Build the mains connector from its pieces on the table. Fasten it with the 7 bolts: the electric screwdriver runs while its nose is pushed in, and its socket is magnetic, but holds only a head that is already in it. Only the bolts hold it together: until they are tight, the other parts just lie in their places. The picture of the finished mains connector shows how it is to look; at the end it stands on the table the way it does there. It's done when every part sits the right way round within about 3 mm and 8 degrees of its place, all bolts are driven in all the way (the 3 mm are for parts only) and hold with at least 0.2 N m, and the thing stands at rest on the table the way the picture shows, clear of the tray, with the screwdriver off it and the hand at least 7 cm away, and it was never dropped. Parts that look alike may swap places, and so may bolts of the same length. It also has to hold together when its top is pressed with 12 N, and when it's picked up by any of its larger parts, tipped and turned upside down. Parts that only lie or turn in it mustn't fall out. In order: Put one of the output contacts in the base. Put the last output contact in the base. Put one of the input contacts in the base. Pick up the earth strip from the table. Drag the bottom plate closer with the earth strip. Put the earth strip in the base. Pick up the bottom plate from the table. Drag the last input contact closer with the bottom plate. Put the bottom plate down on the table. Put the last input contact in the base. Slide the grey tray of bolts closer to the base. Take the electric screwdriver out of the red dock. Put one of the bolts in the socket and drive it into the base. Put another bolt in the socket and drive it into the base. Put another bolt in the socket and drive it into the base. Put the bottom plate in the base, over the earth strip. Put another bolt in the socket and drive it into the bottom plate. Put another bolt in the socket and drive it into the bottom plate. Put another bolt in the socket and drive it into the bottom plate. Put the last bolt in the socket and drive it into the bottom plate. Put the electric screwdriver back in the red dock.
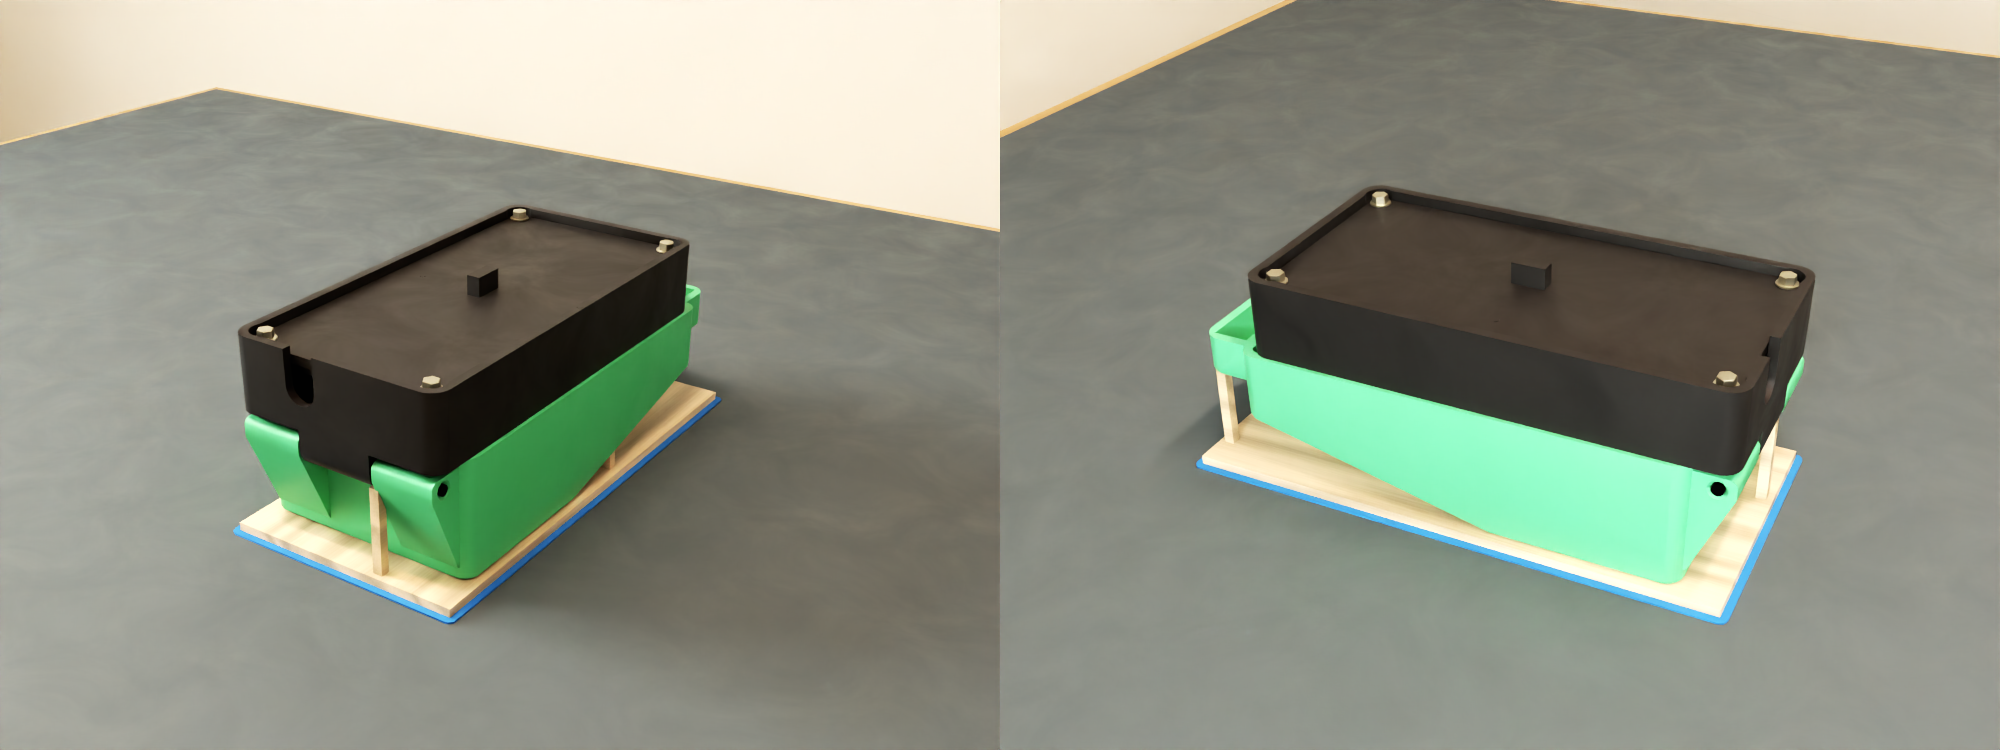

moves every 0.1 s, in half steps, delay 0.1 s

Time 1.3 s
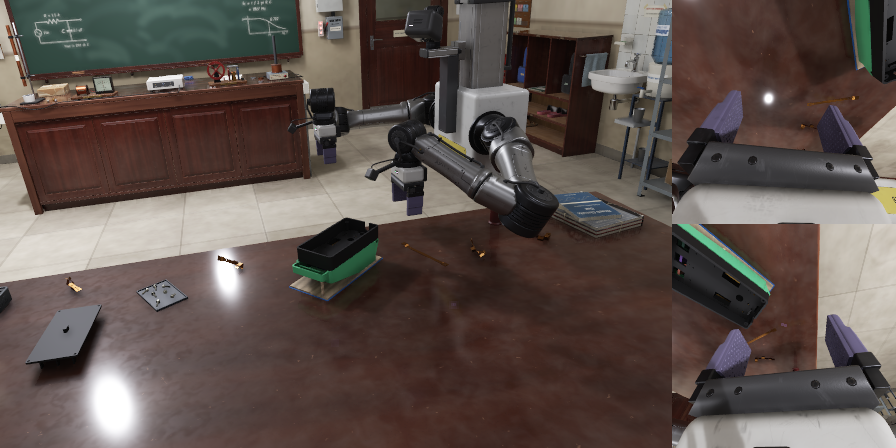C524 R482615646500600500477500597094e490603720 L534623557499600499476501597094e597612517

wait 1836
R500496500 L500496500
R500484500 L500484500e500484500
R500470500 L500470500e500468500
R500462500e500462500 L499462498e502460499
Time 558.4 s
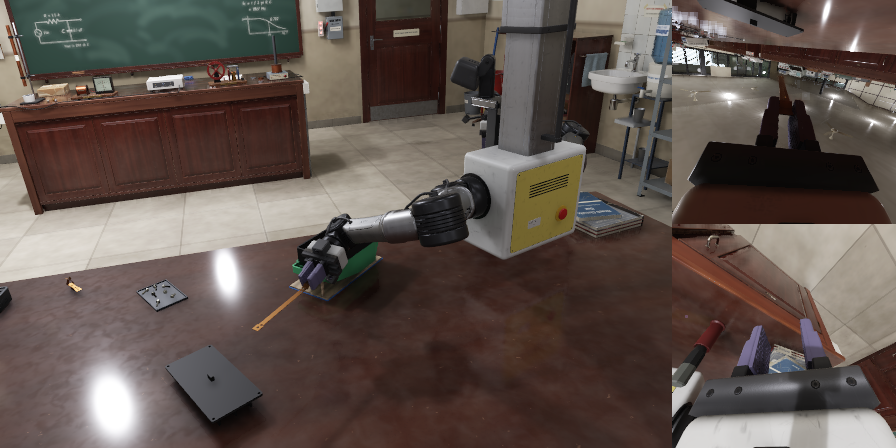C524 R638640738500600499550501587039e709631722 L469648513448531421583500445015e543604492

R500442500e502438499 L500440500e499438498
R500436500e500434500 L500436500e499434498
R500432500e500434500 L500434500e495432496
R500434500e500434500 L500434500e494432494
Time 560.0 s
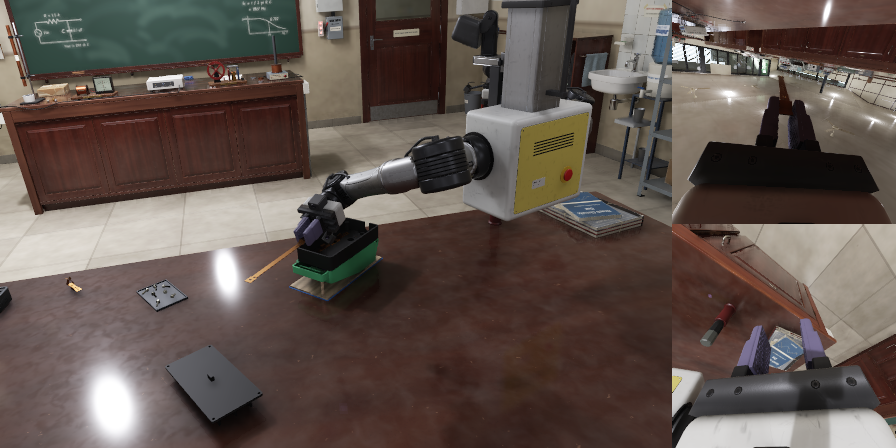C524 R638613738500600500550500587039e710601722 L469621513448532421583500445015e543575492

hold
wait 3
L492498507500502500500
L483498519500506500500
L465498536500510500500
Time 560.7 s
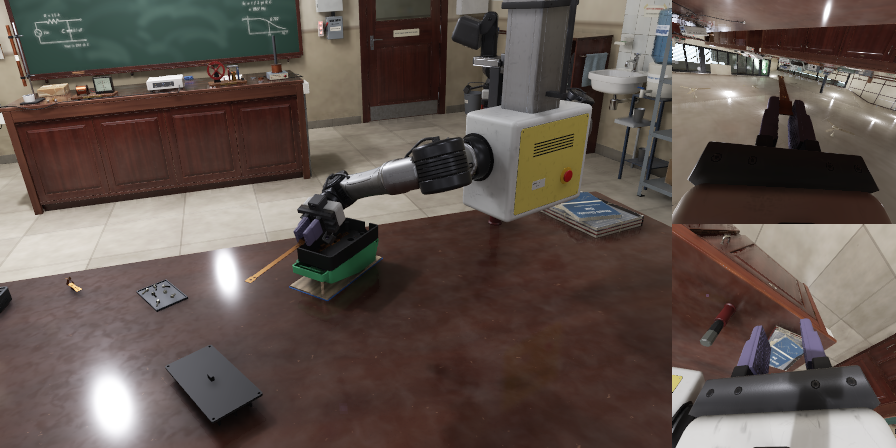C524 R638613738500600499550501587039e710602722 L469621513447531421583500444015e543576492

L445500554500514500500e441514517
L432500568500516500500
L427500575500518500500
L424500577500520500500e424520531
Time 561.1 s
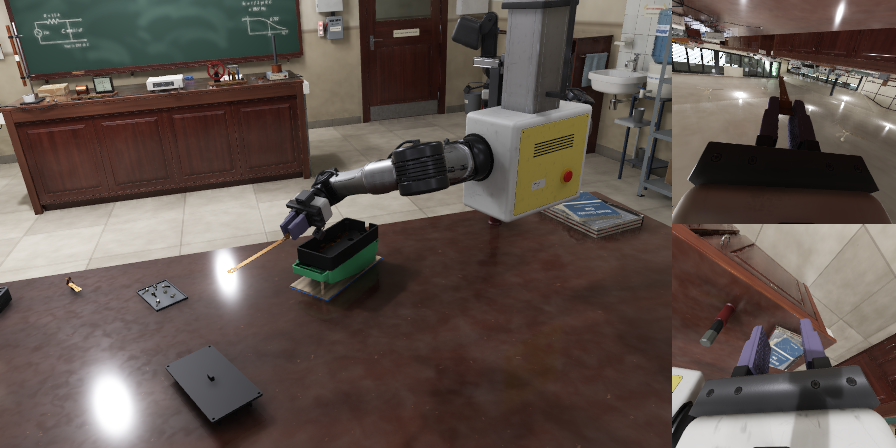C524 R638613738500600499550501587039e710602722 L457621526439532427577500436015e527578497

L424500577500522500500
L425500579501520502500
R500500500 L425500579500520500500e433526540
L425498579500520500500
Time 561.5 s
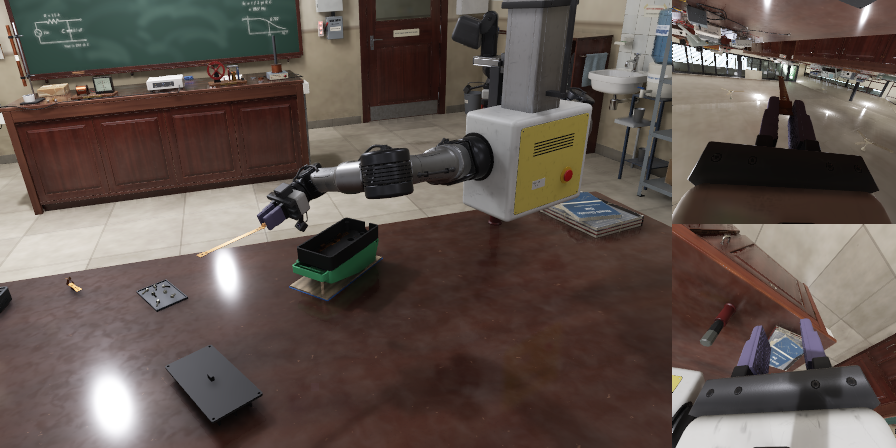C524 R638613738500600499550501587039e710602722 L443621540430532436568500427015e515582503

L425498579500520500500
L424500577498520501500
L424500577499522503500e447532545
L427500578501522502500
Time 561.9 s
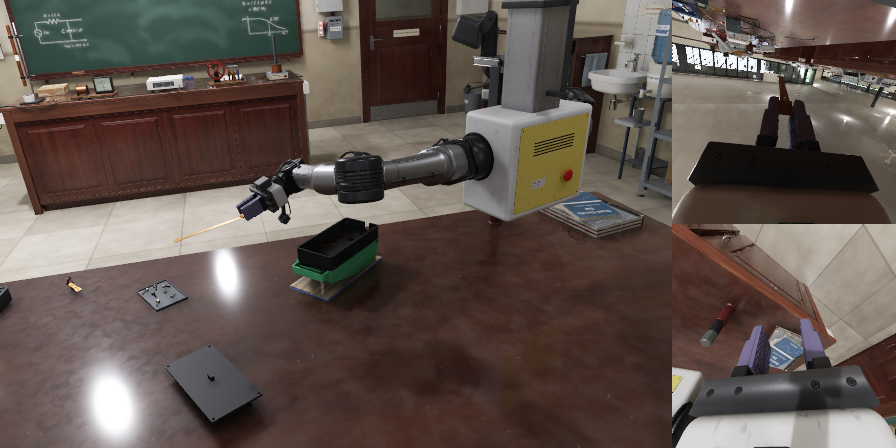C524 R638613738500600499550501587039e710601722 L426621557422532446557499418015e502587513

L427500578500520500500
L429500574500520500500
L430500571500518500500
L444500559501516502500
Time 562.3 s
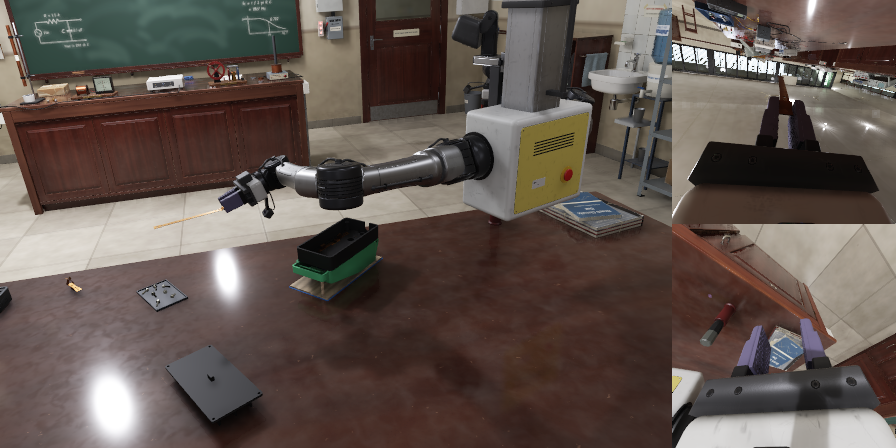C524 R638613738500600499549501587039e710601722 L409621575414532459543500410015e489596526

L461500540501512502500
L479498521
L492500507
hold
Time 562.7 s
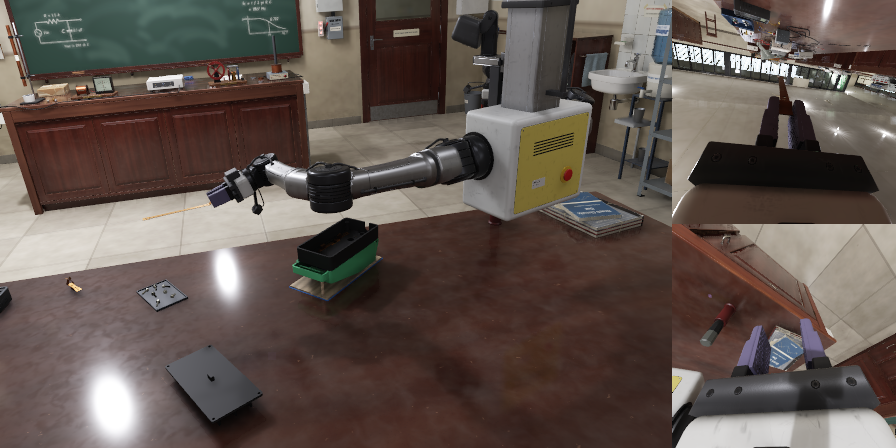C524 R638613738500600499550501587039e710601722 L402621583412531465537500407015e486598531

hold
hold
hold
Le501508497
hold
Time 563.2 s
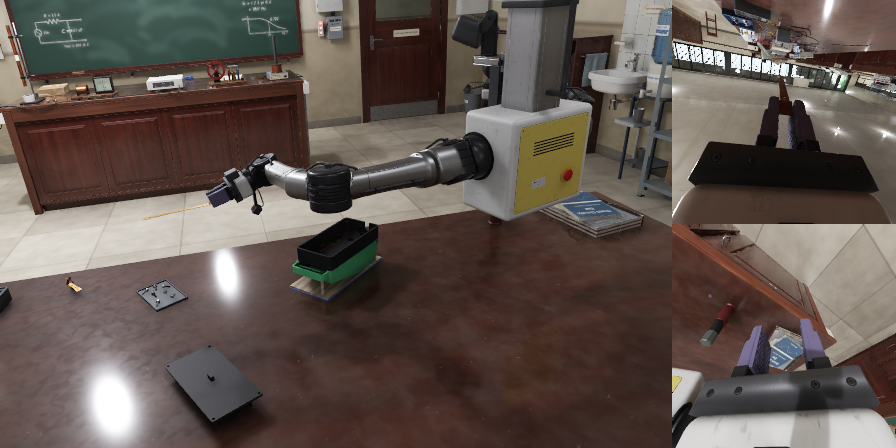C524 R638613738500600499550501587039e710601722 L402621583412531465537500407015e487598531

hold
Le501510497
hold
hold
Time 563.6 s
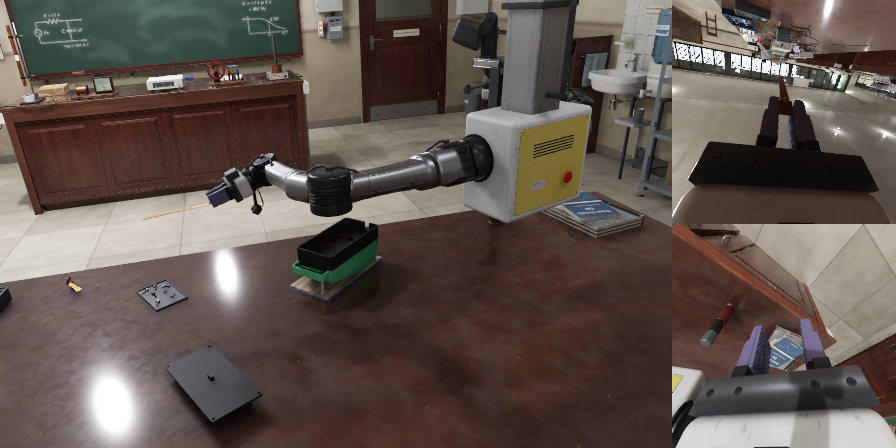C524 R638613738500600499549501587039e709603722 L402621582412531465537500407015e487601530

Le500510500
Re503494498
Le500510500
hold
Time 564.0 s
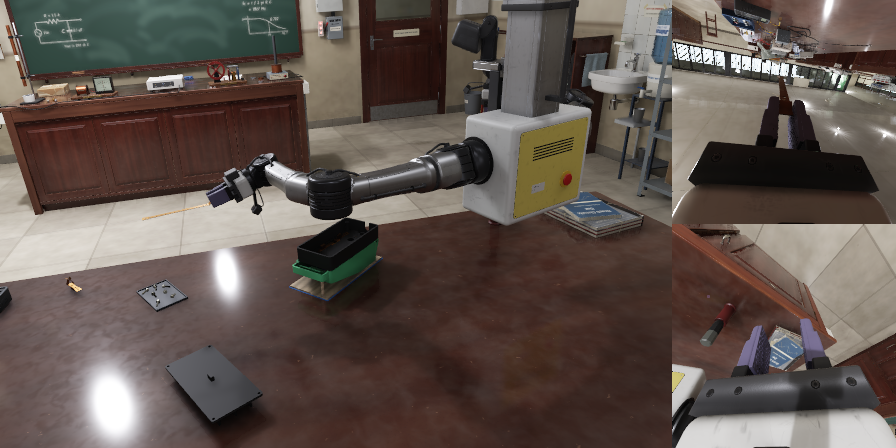C524 R638612738500600499549500587039e709603722 L402620582412531465537500407015e487602530

hold
hold
hold
hold
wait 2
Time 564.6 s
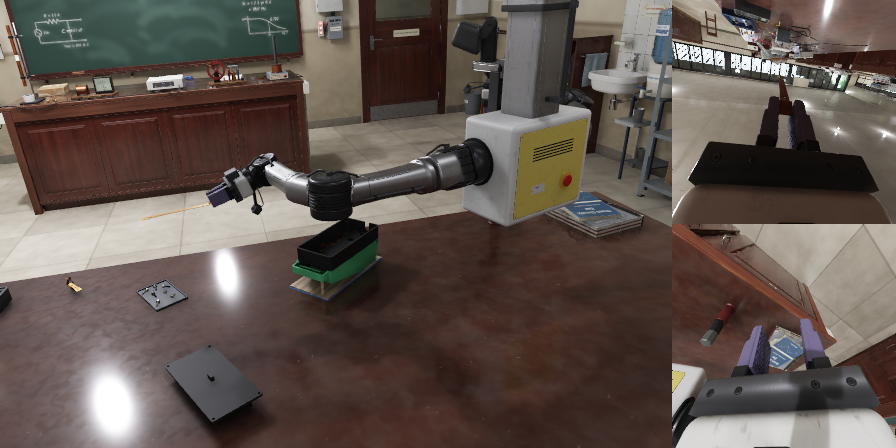C524 R638613738500600499550501587039e709603722 L402621582412531465537500407015e487602530

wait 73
B500500501
B500500505
B500500512
B499500521
B499500529
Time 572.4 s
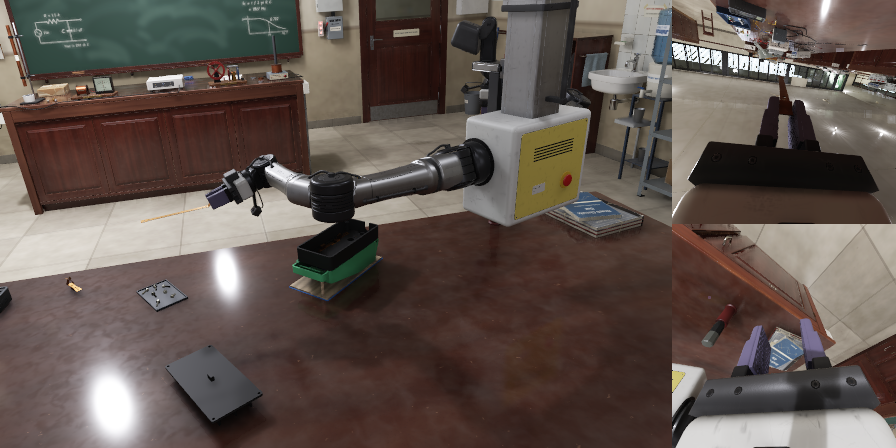C524 R633613739500600499547501588039e705603725 L402621575413531462540500409015e489602526

B499500537
B499501544
B499501552
B498500558
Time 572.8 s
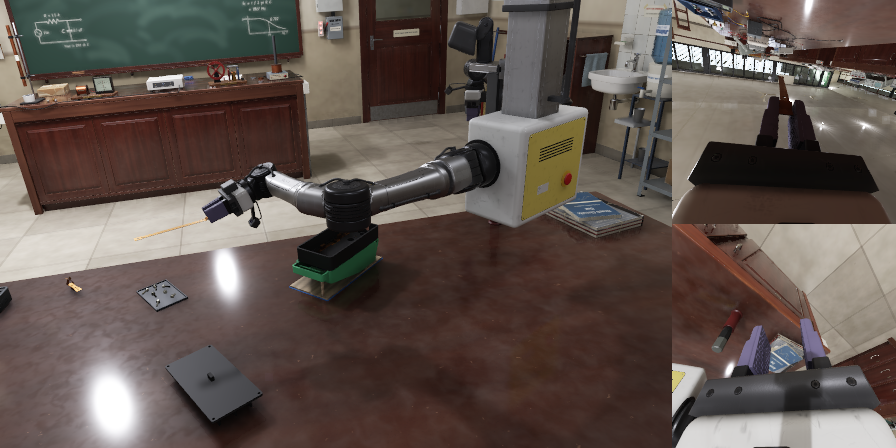C524 R615613738500600499535501594039e689603734 L407621547419531451552500414015e500602509

B498500563
B499501568
B499502573
B498501577
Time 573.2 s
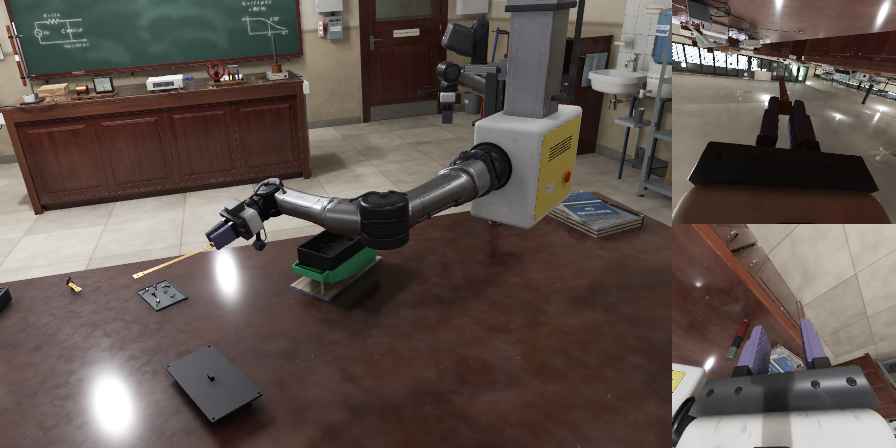C524 R592613734500600499518501598039e669603741 L420621510428531438565500424015e514602492

B497501580
B498502583
B498502584
B498502585
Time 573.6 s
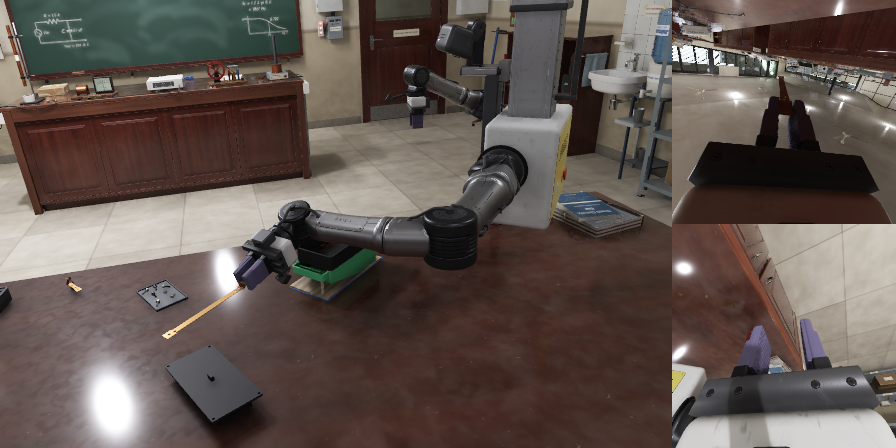C524 R561613722500600499495501600039e634603747 L447621463445531423582500442015e542602468

B499502585
B499502585
B499502583
B499502580
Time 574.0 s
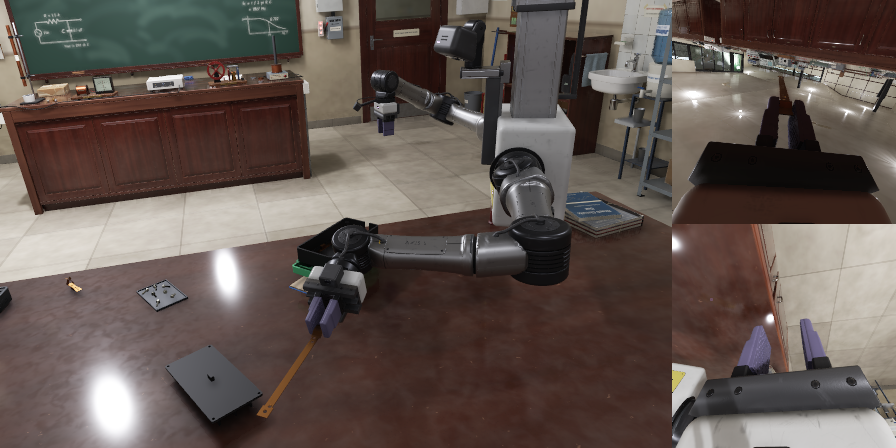C524 R532613701501600499470501595039e597603744 L486621422466531411593500464015e578602451

B499502577
B499502574
B499502570
B499502564
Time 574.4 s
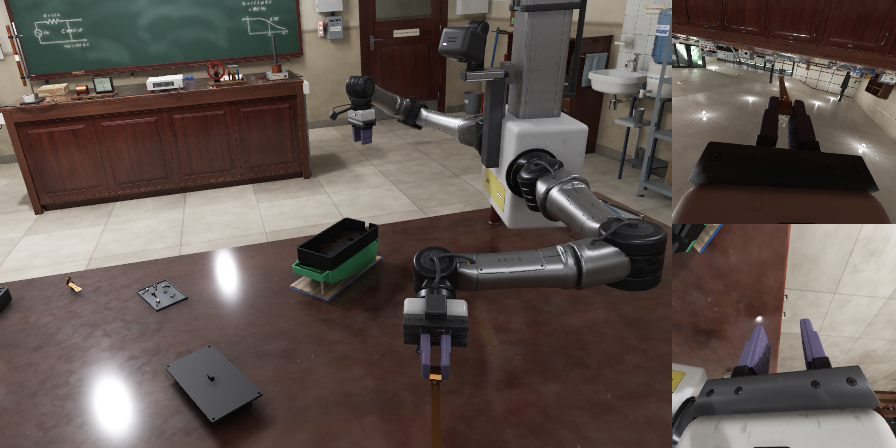C524 R509613674501600500447501585039e557603729 L534621392489531406599500489015e620602442

B500502557
B500502551
B500501544
B500501537
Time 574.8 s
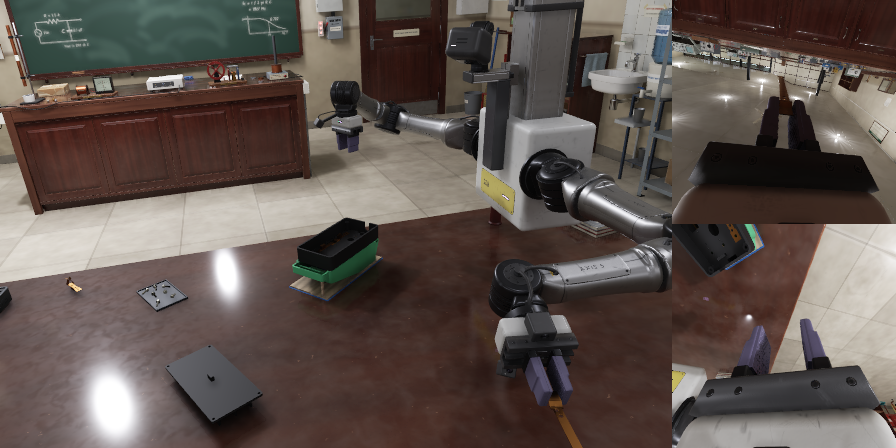C524 R498613654501600500434501575039e537603716 L567621380504531405600500504015e644602443

B500501530
B500501522
B500500514
hold
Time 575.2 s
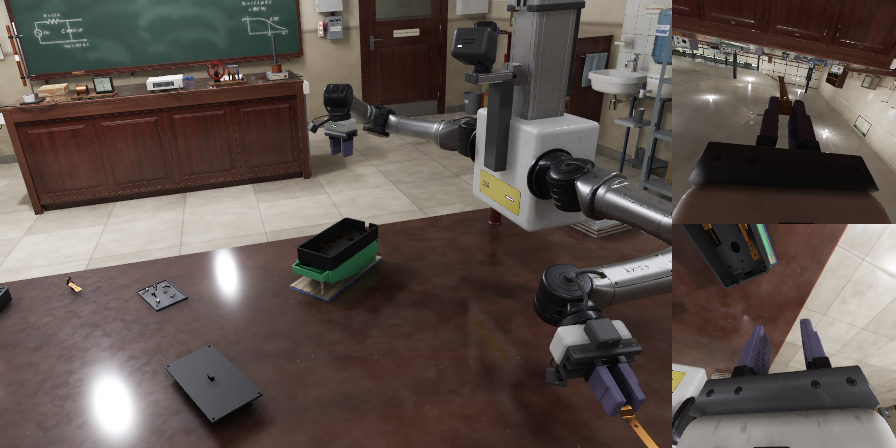C524 R494613645501600500430501571039e530603710 L581621376510531406599500511015e654602444

hold
hold
hold
hold
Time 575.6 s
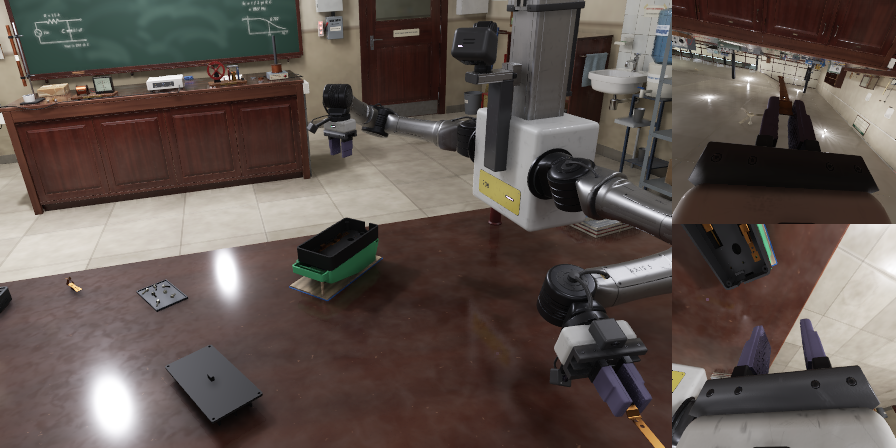C524 R494613645500600500429501571039e529603710 L582621376511531406599500511015e655602444

hold
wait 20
R501500497500500500504 L499500503
R503502494498496501500 L497502515505500502500
R506502485496492500500e501490502 L494504531514500504500
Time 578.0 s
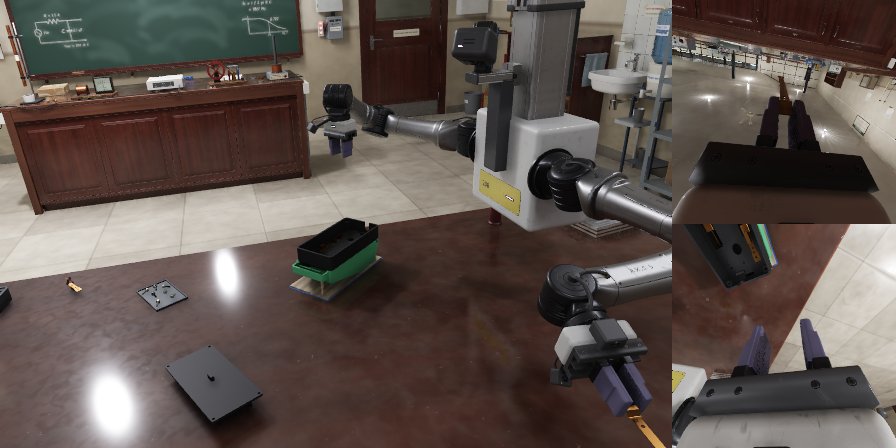C524 R494613645501600500429501571039e529603710 L582621376511531406599500511015e655602445

R511504475494488501500e503482501 L490506552524498505500e503498501
R514506467494484501500e502480499 L485508568530498508500
R516510463492482502500e498486497 L480510580535500510500e497512499
R517504461490482503500e497484495 L480506582535498510500
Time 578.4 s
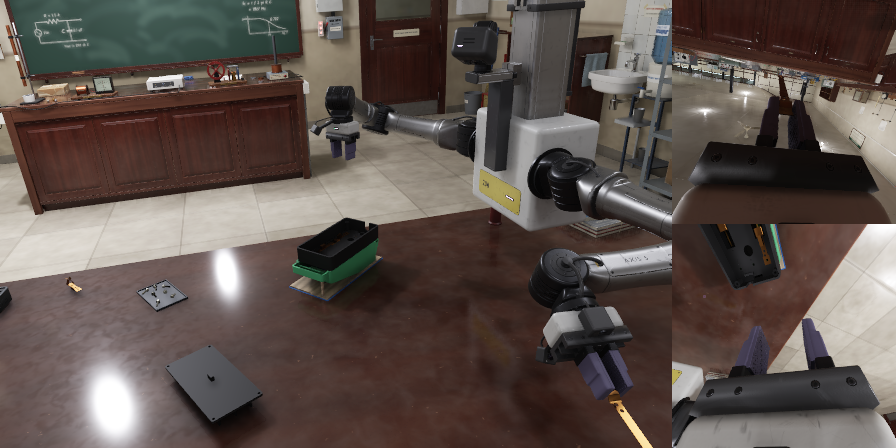C524 R496614640500600496423502564043e529600710 L580622386510546412599503512015e655603445

R518506458491480500500 L478508583535498510500
R519508460491480500503 L476512584537498509500
R519506460489480501500 L477510586537498509500
R520508461489482501500 L478508588538498511500
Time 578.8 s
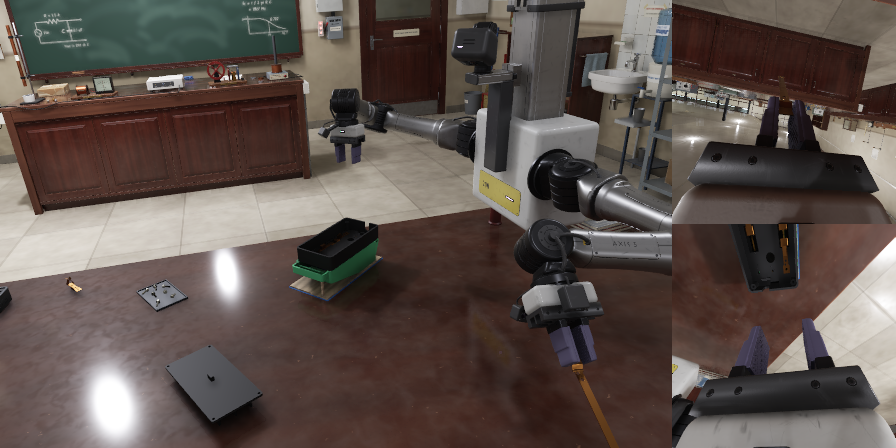C524 R500615631500599490415505553043e527598708 L576624404507567426599506515015e654603444

R518506462492482502497 L480508587538500511500
R519506460492480502500 L480506587538500511500
R519506460491480500500 L478506588537498509500
R517506461489480501508 L478506588537498509500
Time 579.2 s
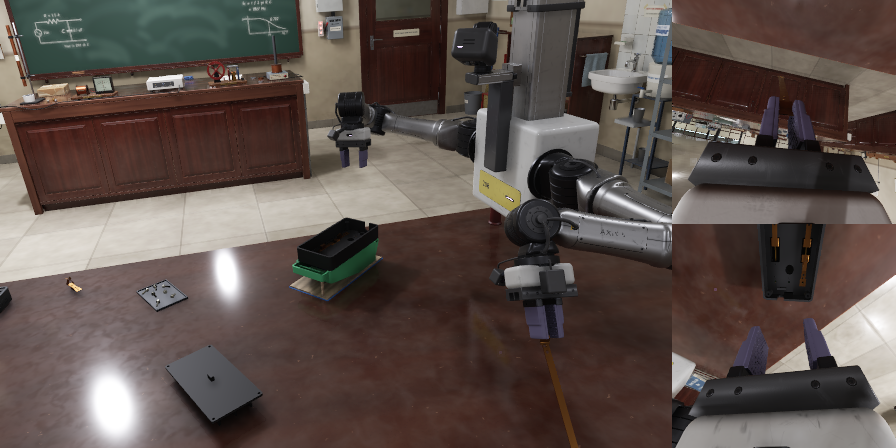C524 R505617622501598482408507538043e524600704 L571626424500587450598510518015e650603443

R517506461490482503500 L478508588537498509500
R518506462492482502500 L480506587538498511500
R517506461491480500500e488502482 L478506588538500511500
R517506461491480500500 L477504586538500511500
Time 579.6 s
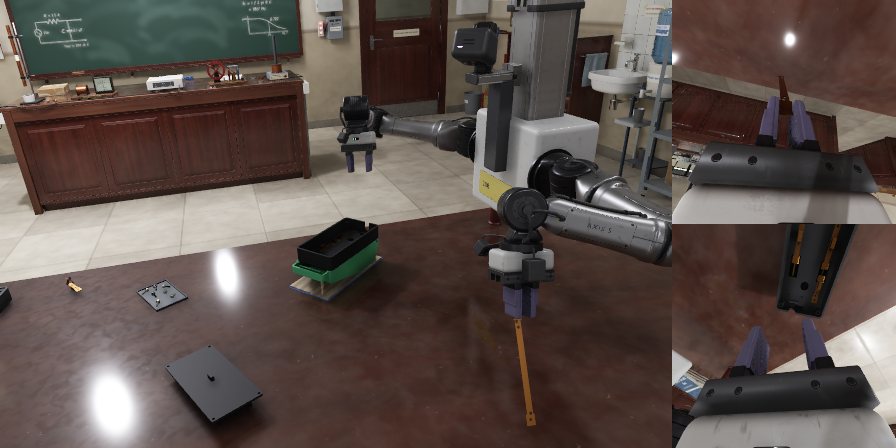C524 R509618614502597476403508524044e521601700 L567628443494596474597512522015e647604443

R520506461490482503500 L475504587538498511500
R520506461490482503500 L476504589538498511500
R520506461491480500500 L478502588537498509500
R519506460491480500505 L478500588537498509500
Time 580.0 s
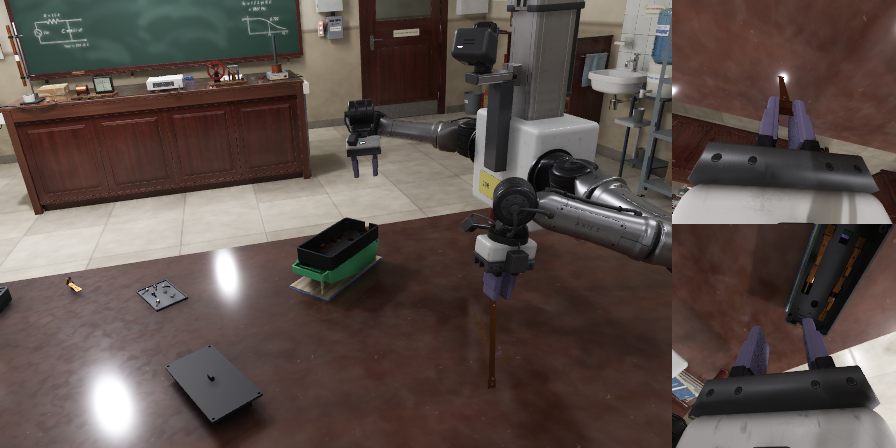C524 R512619607504596471401508512044e519603696 L562629459488599497596513525015e645604442

R517506461489482501500 L478500588538498511500
R519506460490482503500 L479502590538500511500
R520506461492480502500 L478502588538500511500
R520506461491480500503 L477500586536498512500
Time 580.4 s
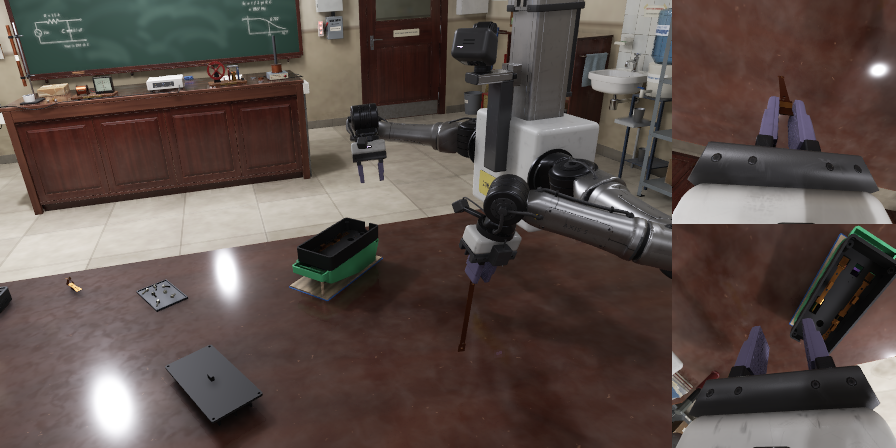C524 R517621597508593465400507495045e515605689 L557629480480594527595512530015e641605442

R518508462491480500500 L475500587538498511500
R520508461490480503500 L478500588538498511500
R519506460490482503500 L478498588538498511500
R519506460491482500500 L478498588538498511500e478506498
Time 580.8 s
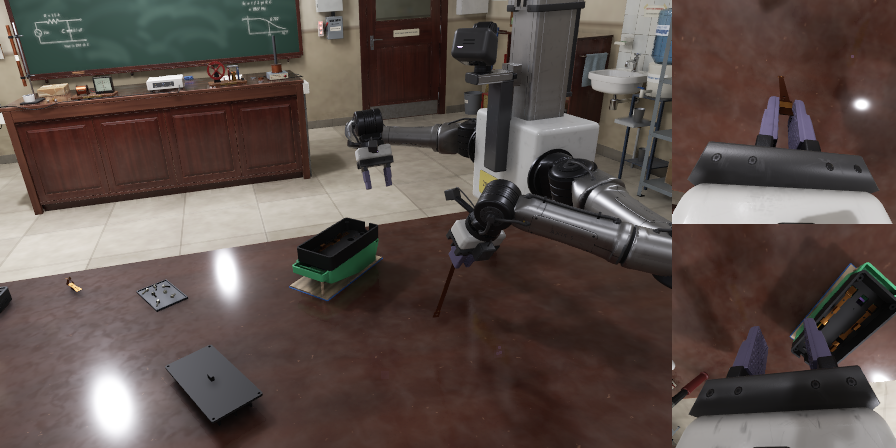C524 R521622589512591460402504480047e512608683 L553629498472582550593511534015e638607441

R520506461491482500500 L477498586538500511500
R518506462490480503500 L477498586538498511500
R520508461492480502500 L477498586538498511500
R519510464492484502504 L477496586538498511500
